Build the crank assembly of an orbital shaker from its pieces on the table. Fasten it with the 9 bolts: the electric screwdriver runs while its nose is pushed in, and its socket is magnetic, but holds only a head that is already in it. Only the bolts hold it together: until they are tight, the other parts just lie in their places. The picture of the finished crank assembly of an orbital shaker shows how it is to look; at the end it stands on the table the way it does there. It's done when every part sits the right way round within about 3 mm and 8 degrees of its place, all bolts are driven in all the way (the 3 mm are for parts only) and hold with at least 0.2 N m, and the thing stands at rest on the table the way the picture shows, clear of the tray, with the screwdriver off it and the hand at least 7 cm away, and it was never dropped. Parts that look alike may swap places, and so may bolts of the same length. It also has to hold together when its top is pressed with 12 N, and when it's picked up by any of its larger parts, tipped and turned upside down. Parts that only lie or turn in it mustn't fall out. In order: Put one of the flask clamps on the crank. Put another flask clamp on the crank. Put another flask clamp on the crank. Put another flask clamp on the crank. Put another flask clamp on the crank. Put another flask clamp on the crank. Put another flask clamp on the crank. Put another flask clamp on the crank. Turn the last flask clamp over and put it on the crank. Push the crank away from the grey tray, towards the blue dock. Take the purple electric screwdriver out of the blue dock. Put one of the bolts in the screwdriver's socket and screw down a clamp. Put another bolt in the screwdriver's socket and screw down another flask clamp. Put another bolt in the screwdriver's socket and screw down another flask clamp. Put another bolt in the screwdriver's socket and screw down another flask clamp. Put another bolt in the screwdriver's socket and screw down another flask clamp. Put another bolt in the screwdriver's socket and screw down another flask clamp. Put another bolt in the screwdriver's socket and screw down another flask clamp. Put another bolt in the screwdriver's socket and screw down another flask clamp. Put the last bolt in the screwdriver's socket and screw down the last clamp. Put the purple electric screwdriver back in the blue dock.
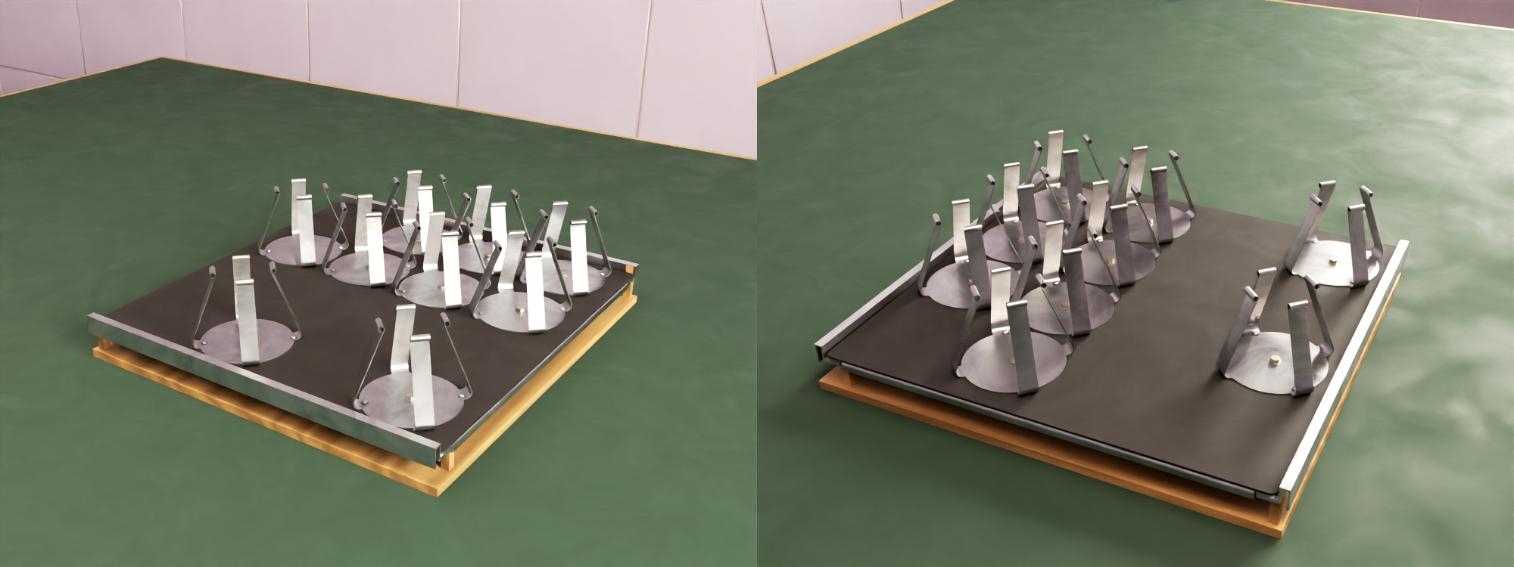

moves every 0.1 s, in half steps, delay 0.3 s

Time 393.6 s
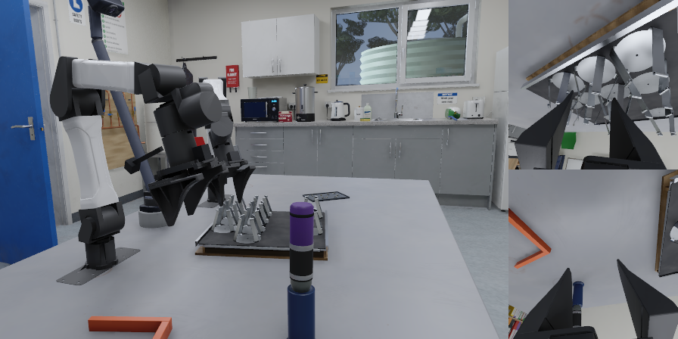C510 R466556423525596491534500594068 L483571507520590461585503552056

R608486405486524476500 L502458506501498504500
R611488401486526476500 L512452514506494504460
R609490396485526474500 L534460532513482510460
R609494390485526474500 L557476550518468519460
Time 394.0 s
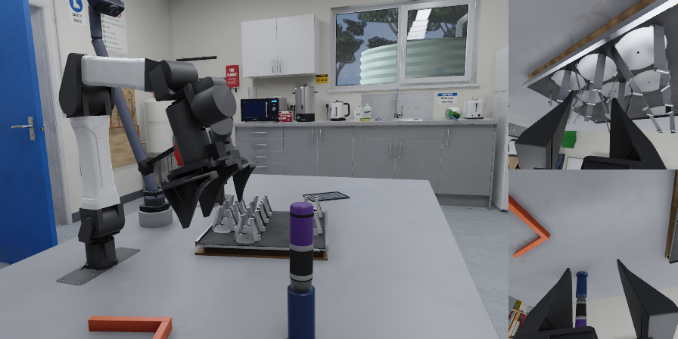C510 R475555415529595487540500592068 L482569507521589460586504552056

R602494388485526474500 L582494575526452528476
R596494390484526476500 L594508594531440539500
R585498406487522479500 L593512609531432546500
R573504423490518485500 L588514622530426553500
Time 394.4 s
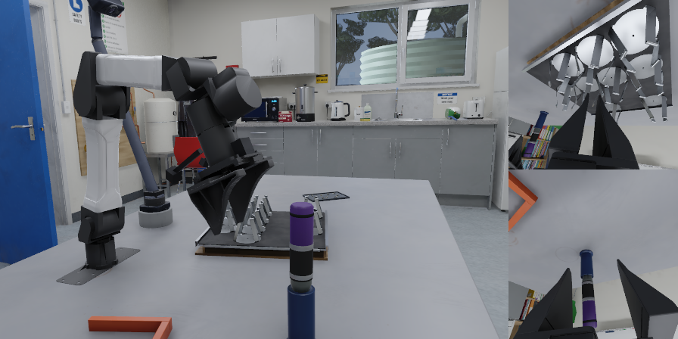C510 R491554401537590478550501587068 L488562507521590461582505557003

R556508445 L572516620526426554500
R539508463 L555520611521430552500
R523506476 L531532582513444544500
L510550552508460536500
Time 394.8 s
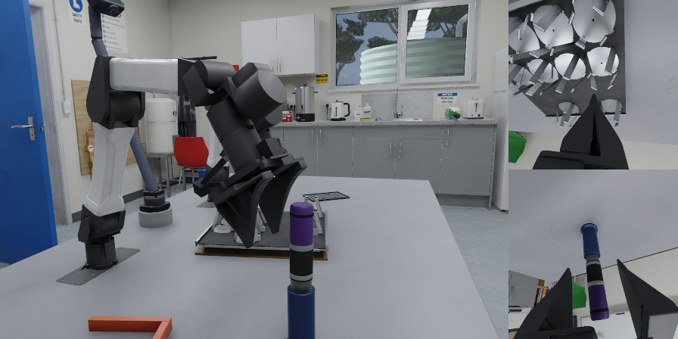C510 R504554386543585469558500581068 L506563520516596479558508581000

L497564525
L494572507
L500564494
R504500494 L507552486
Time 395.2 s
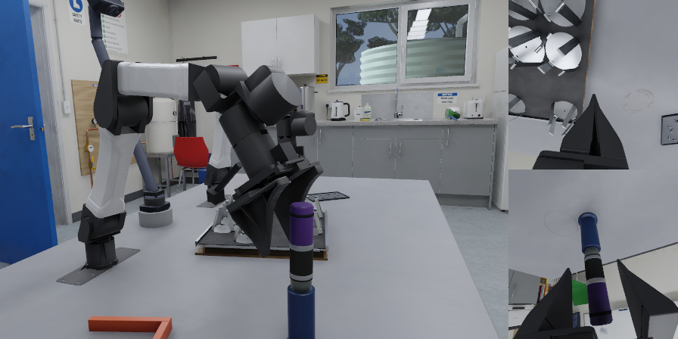C510 R508555382544583467560500580068 L516567535500600490527509596000

L511534485
L509520486
hold
hold
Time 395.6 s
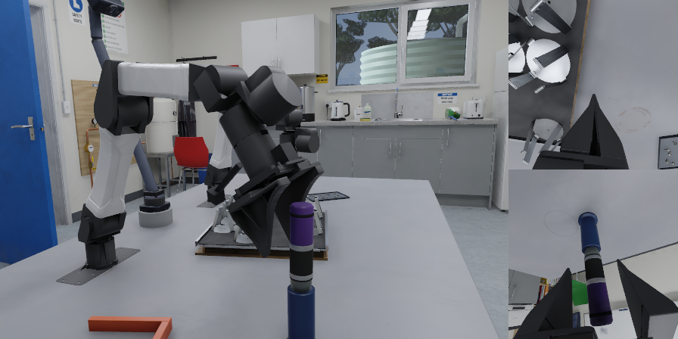C510 R509555382544583467560500580068 L514577538493599493523509597000

hold
hold
hold
hold
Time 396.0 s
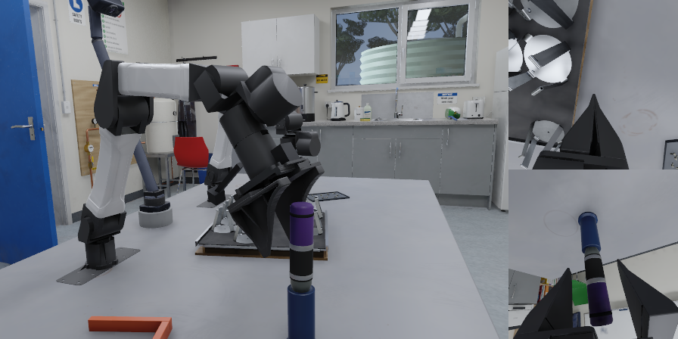C510 R509555382544583467560500580068 L515579537495599491523510597000

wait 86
L500502496498498501500
hold
hold
hold
hold
hold
hold
hold
hold
hold
hold
R500500496
hold
hold
hold
hold
hold
hold
hold
hold
hold
hold
hold
hold
hold
hold
hold
hold
hold
hold
hold
hold
hold
hold
hold
hold
hold
L499508498
L499516498
L499526496
L500532494499500498500
L504534488
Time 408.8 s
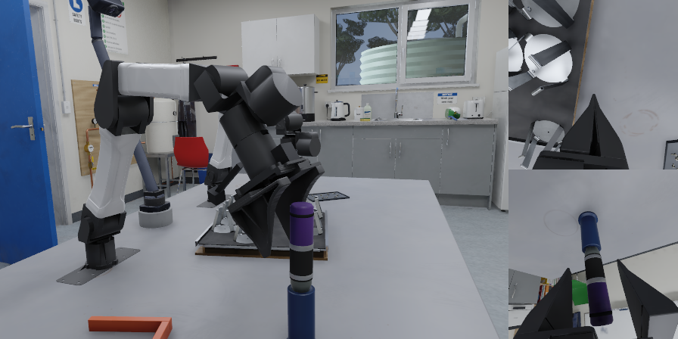C510 R509555382544583467560500580068 L515579536495599491523510597000

L506528483
L506520478
L506512476
L504506479499498498500
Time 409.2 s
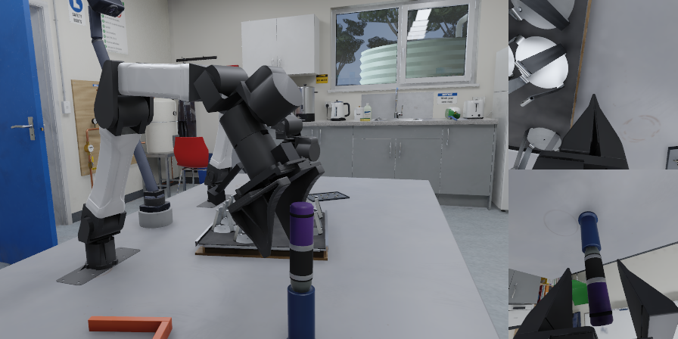C510 R509555382544583467560500580068 L514583537494599491523510597000

L506504476495496498500
L506502467488496498500
L504498457481496501500
L504494445475496503500
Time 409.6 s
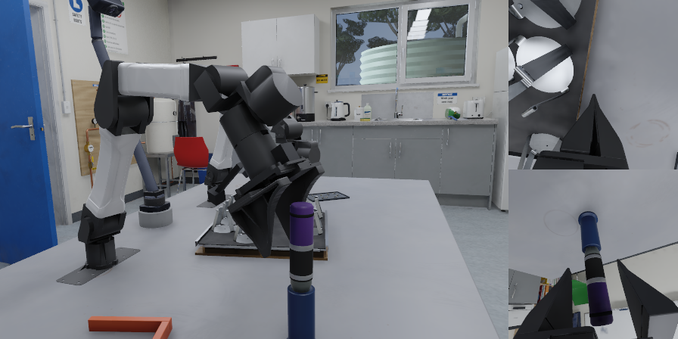C510 R509555382544583467560500580068 L515585534495599491524510597000

L500488429470496506500
L497482402462494507500
L494478382457494506500
L493476369455494505500
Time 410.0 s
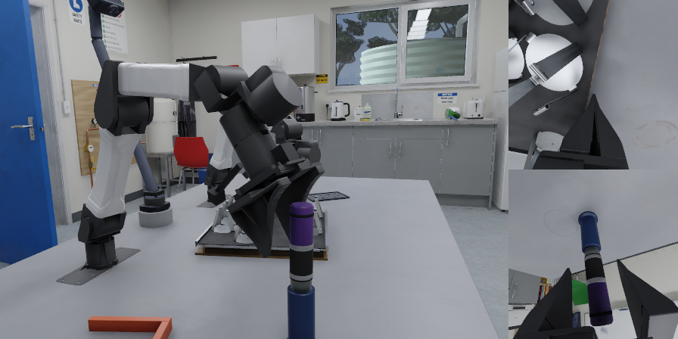C510 R509555382544583467560500580068 L515586531495599488523513597000

L490476357
L489474345
L488472337444490510500
L486472327
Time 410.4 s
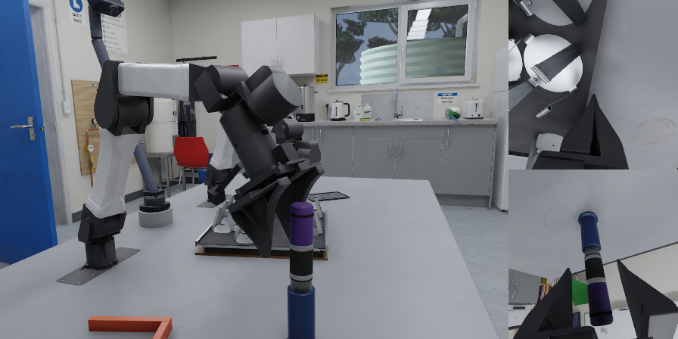C510 R509555382544583467560500580068 L515585531495600492525509597000

L487470322
L489470317433486510500
L490468314
L491468312
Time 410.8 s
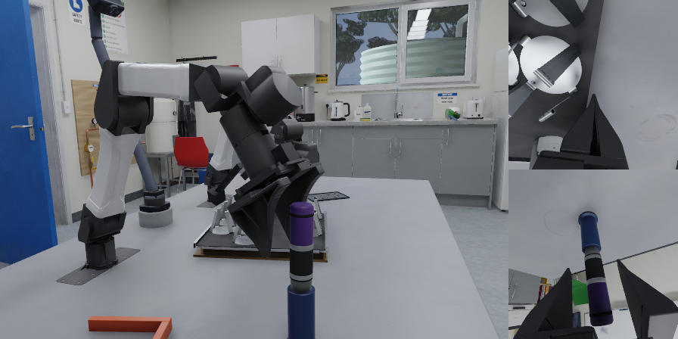C510 R509555382544583467560500580068 L513585527496600497527504596000

L492466309
L494466308
L495466338439490509500
L494468373
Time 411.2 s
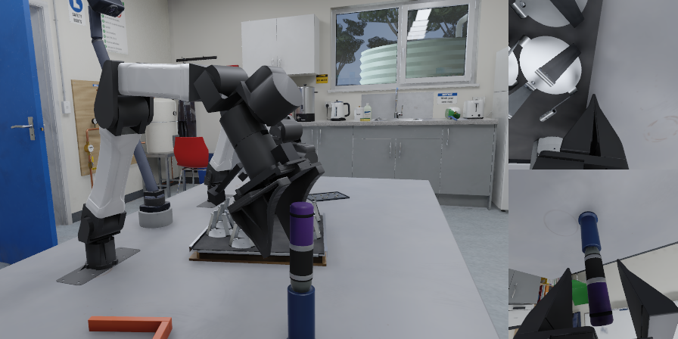C510 R509555382544583467560500580068 L511585522495600499526503596000

hold
hold
hold
hold
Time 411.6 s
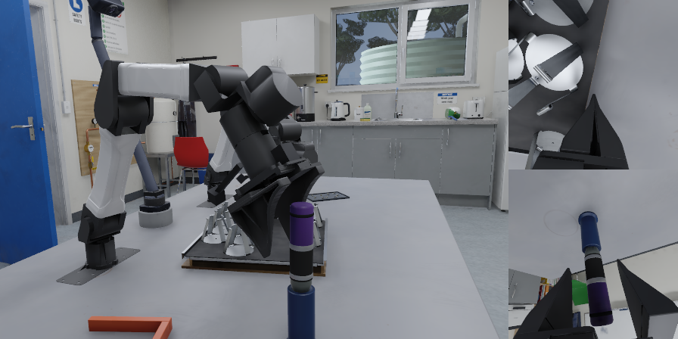C510 R509555382544583467560500580068 L511584511495599490525511596000

hold
L499474395
L503482404455492505500
L506492418460492503500
L508498434468492502500
L506502450477494501500
L506504465483494500500
L503506480491496499500
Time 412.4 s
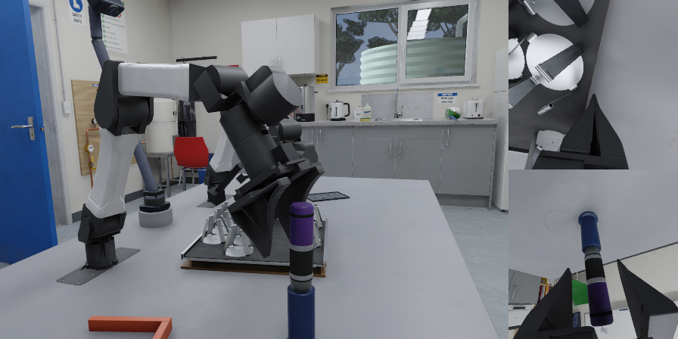C510 R509555382544583467560500580068 L511584511495599490524511596000

L502506495497496499500
L502504506502498499500
L502504510
L502498516
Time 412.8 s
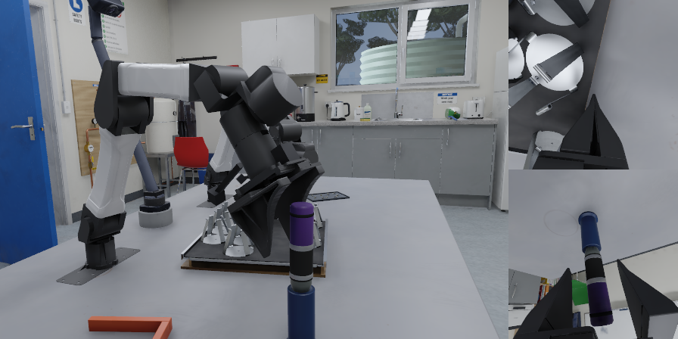C510 R509555382544583467560500580068 L511585511495599490524511597000

L503486523503498501500
L501470530
L502448532
L499436530
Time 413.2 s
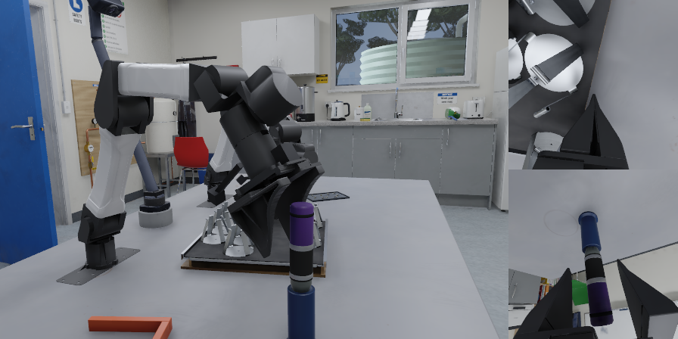C510 R509555382544583467560500580068 L512585512495599490523511597000

L497440525
L496452521
hold
hold
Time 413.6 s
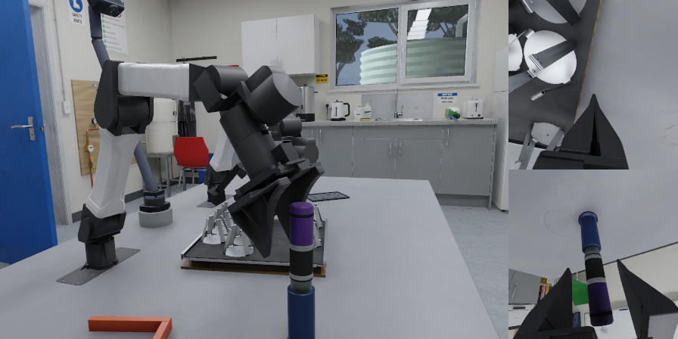C510 R509555382544583467560500580068 L512580515496599490521511597000

hold
hold
L500494504500502500500
hold
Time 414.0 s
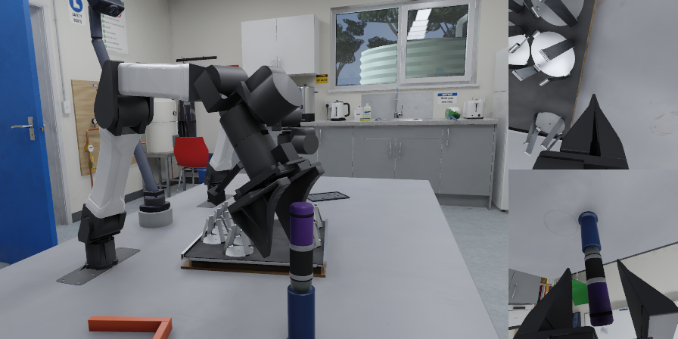C510 R509555382544583467560500580068 L512575517495599491522510597000

hold
hold
hold
hold
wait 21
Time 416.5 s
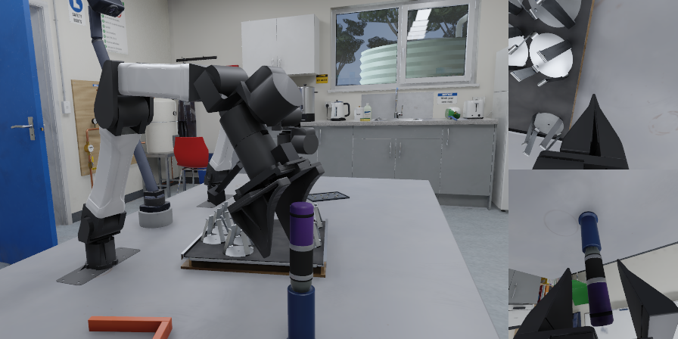C510 R509555382544583467560500580068 L512575518494599491522510597000

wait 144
R502500495 L507500506500500500514
R504504494501502502500 L522504511501498497510
R511508489500500504500 L545508525500490496500
R517514483500500506500 L568510542501482497500
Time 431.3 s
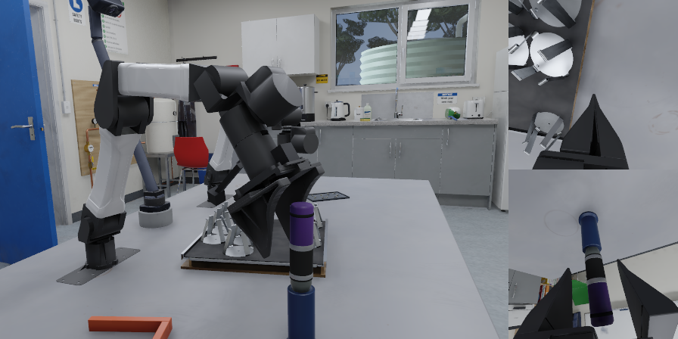C510 R509555382544583467560500580068 L512574518495599491522510597000

R518520480 L590510559500474496500
R517522478 L606510572502470495500
R514520481500500506500 L614508581502468495500
R509514486 L616508589502468495500
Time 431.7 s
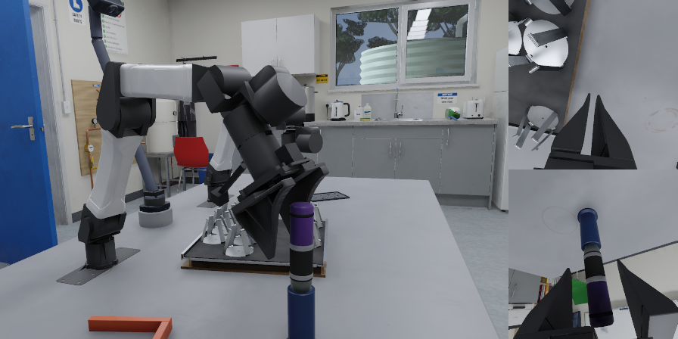C510 R511555381544583466560500580068 L517575521495599491517510598010

R504508490 L610508598504468494500
L599508602504468494500
L590508606505468496500
L586508612505468496500
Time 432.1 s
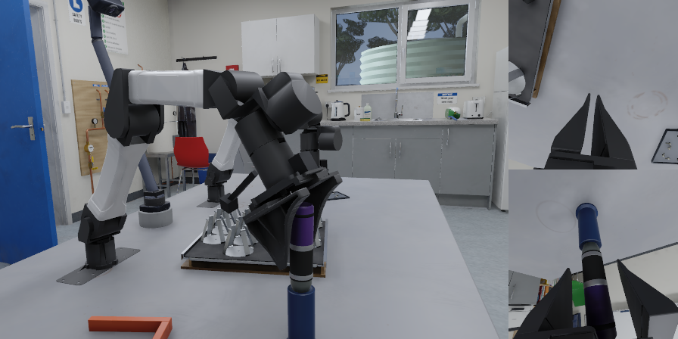C510 R514558377543584467561500580068 L533576532499600491499509600010

L577510618505468496500
L569510623505470496500
L558512628505470496500
L553510632505470496500
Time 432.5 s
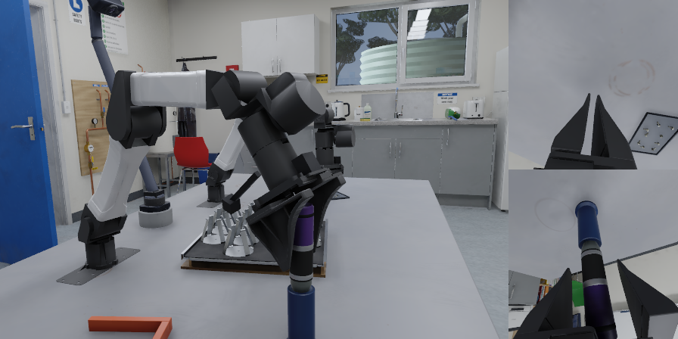C510 R515558377543584467561501580068 L548577548503600492480508598010

L547510634507470495500
L542512636507470497500
L537514636507470497500
L534518637507472497500
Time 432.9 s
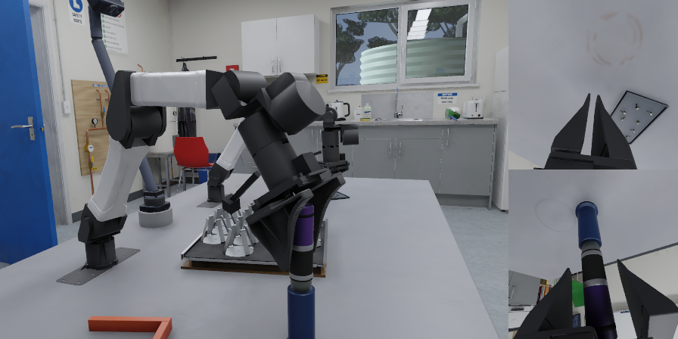C510 R515558377543584467561501580068 L558578567505600495463507593010

L525524626507476497500
L516530604507482497500
L507530572506488498500
L503528540
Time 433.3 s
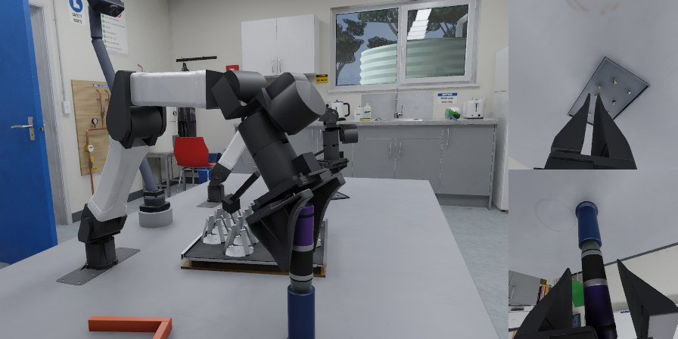C510 R515558377543584467561501580068 L564579588507600499447505584010

hold
L505514507
hold
hold
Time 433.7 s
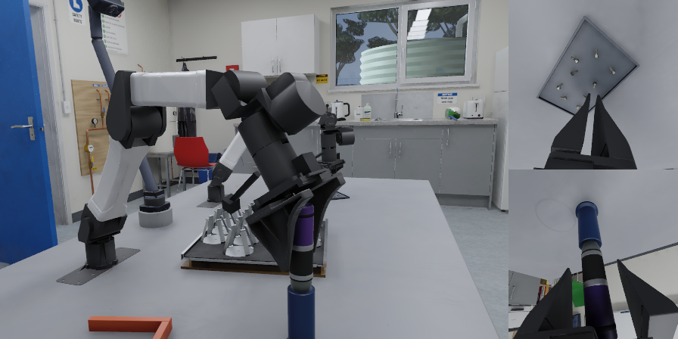C510 R515558377543584467561501580068 L565583602507600502439503579010

hold
hold
hold
hold
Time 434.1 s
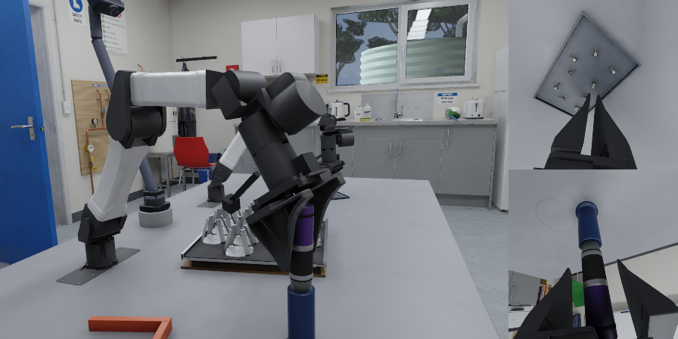C510 R515558377543584467561501580068 L565584602507600502438503579010

hold
L501504502
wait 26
R497504499499498503500
R499500496498498501500
R500500496497498499460
R501500497499498498460
R504500499499498498460
R506496498499498496464
hold
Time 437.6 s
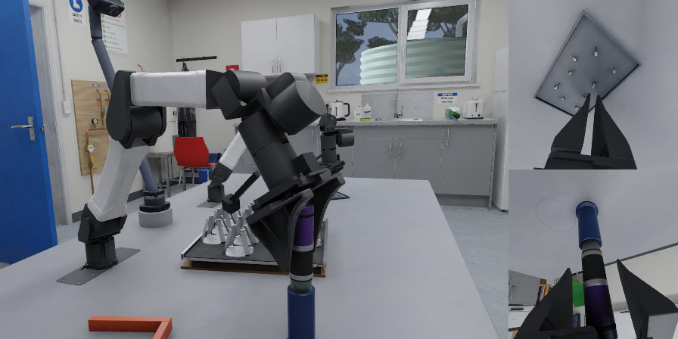C510 R515558377543584467560501580057 L565584602508600502439503579010

hold
R504496499
R503494501499498498500
R504488499
R509482494499498496500
R512470493496498495500
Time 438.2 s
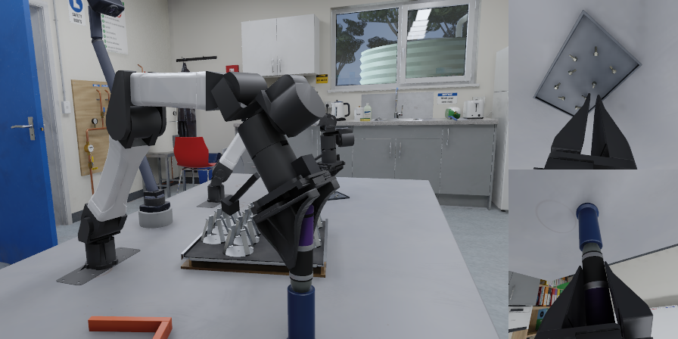C510 R514558377543584467560501580033 L565584602508600502439503579010

R514458492
R511444496496498495500
R506432498498498494500
R501424502498498494500
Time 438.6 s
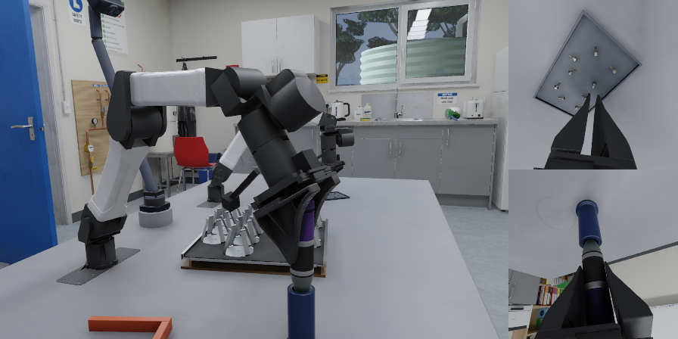C510 R515556377543584467560501580033 L565584602508600502439503579010

R498418505495498493500
R497418508494498491500
R494420507494498490500
R494430507494498490500
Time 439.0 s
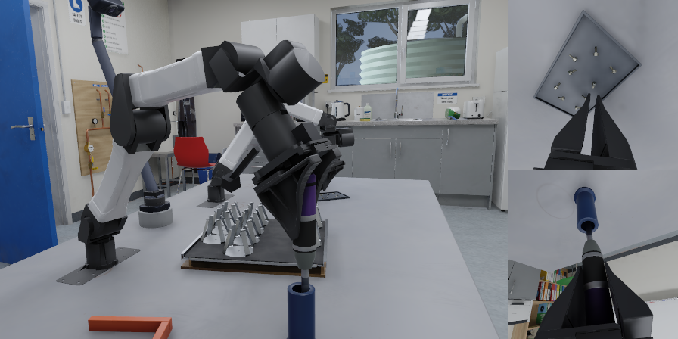C510 R516546376545582466560500580033 L565584602508600502439503579010

R494446507496500491500
R494464507
hold
R499492503501500497500
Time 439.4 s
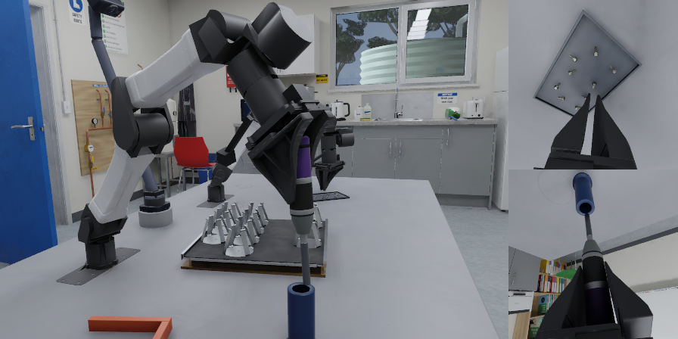C510 R515534377549579463560500580033 L565584602508600502439503579010

hold
hold
hold
hold
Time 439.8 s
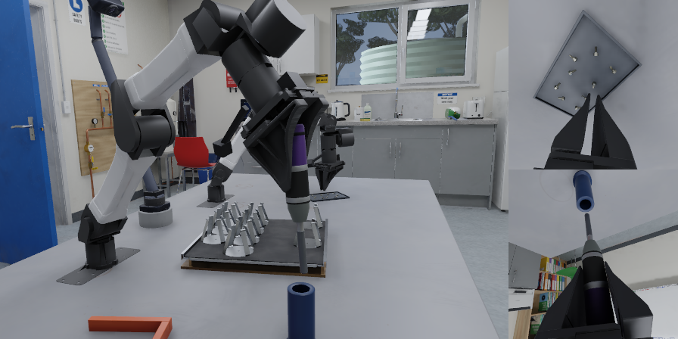C510 R513532378549579463560500580033 L565584602508600502439503579010

hold
hold
hold
hold
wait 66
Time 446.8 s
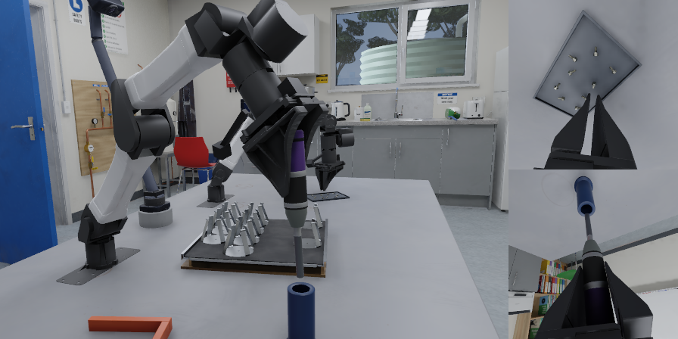C510 R513533378548580464560500580033 L565585602507600502439503579010

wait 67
L502506499
L501512497
L501516497
L502520495
hold
L506512498
hold
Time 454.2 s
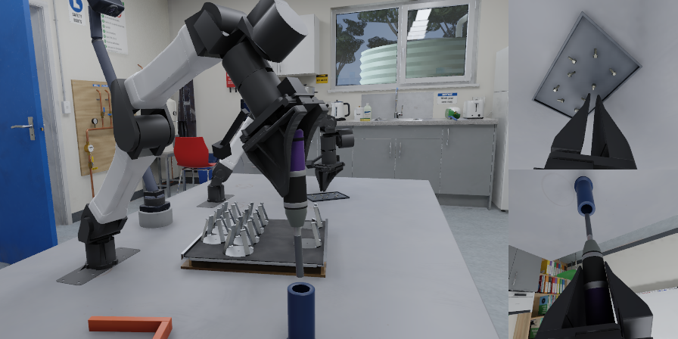C510 R513533378548580464560500580033 L565586602507600502439503579010

hold
hold
hold
hold
hold
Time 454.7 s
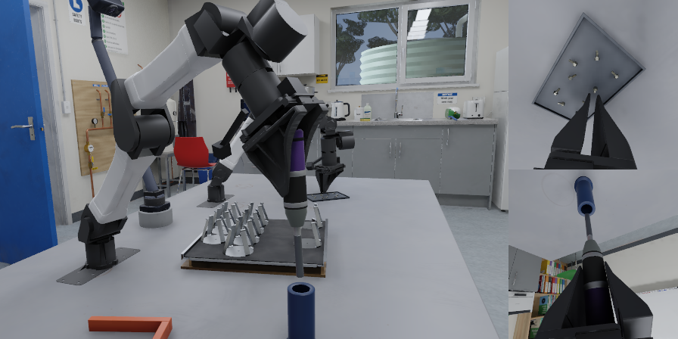C510 R513533378548580464560500580033 L565587601507600502439503579010

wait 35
L503506501
L501510504
L500514504
L500516504
L501514504
L503512503
L503512503
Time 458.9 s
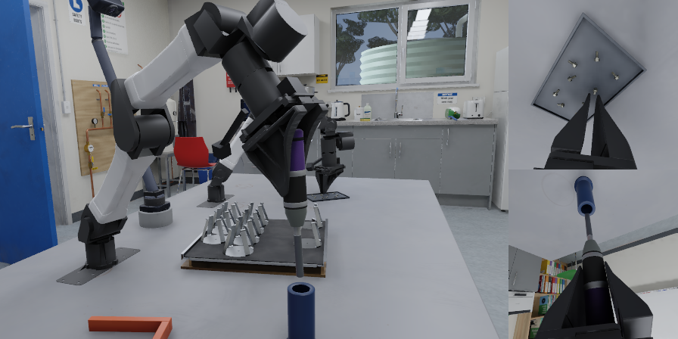C510 R513533378548580464560500580033 L565588602507600502439503579010

L503510503
hold
L503504501
L503502501
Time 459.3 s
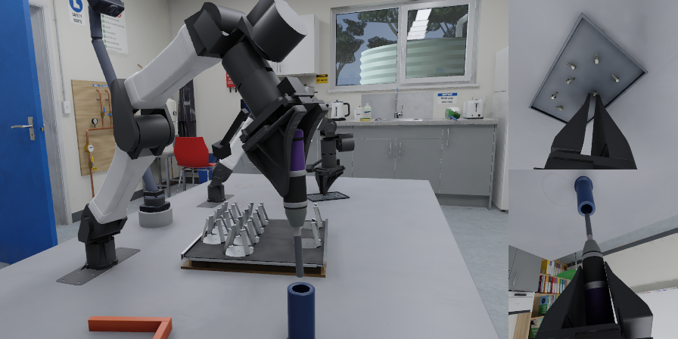C510 R513533378548580464560500580033 L565589602507600502439503579010

hold
L503502501502500499490
hold
hold
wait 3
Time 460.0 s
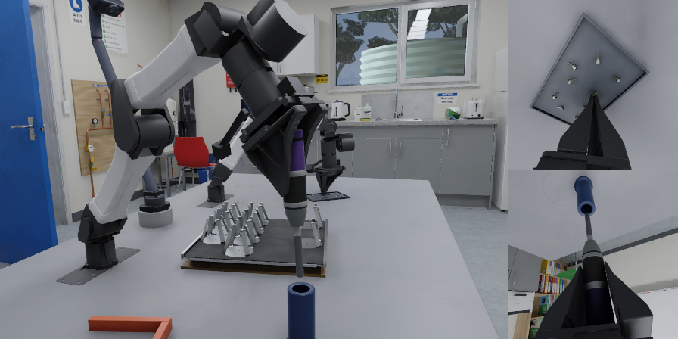C510 R513533378548580464560500580033 L565589601508600502439503579001

hold
hold
hold
hold
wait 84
